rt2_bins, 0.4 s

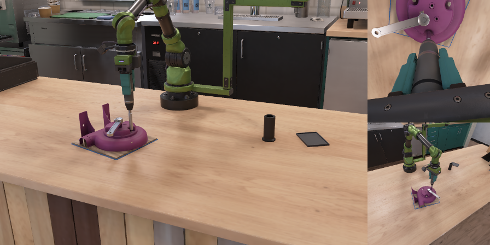R 463 41 204, 0 0 -100, -97 -25 0, 33. Camera 1647 826 614, -84 -41 -36, -43 90 -2

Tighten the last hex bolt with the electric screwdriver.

0 128 128 123 128 128 128 255
